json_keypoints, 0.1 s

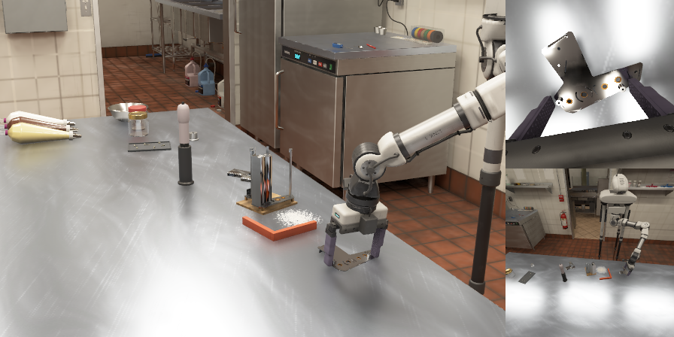R 735 151 19, 5 -15 -99, -100 -8 -4, 110. Base. Camera 1420 1350 648, -34 -89 -30, -93 36 -1
{"arm": {"points": [729.2, 168.5, 137.7, 799.7, 155.8, 21.5, 670.2, 145.6, 16.7]}, "base": [0.0, 0.0, 0.000]}

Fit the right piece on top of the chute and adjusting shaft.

{"arm": {"points": [729.1, 168.5, 136.1, 779.8, 154.5, 19.2, 690.1, 147.4, 15.8]}, "base": [0.1, -0.1, 0.000]}
